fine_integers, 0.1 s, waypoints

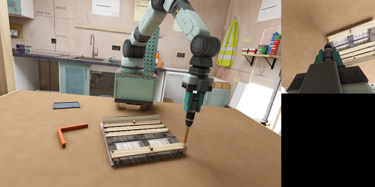R 504 200 962, 0 0 -100, 12 -99 0, 31. Camera 1062 -43 1160, -96 8 -27, 5 99 11
50388,19985,96214,31311,1964,33,3085

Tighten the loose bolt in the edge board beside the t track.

50352,19935,96325,31346,1739,-36,24
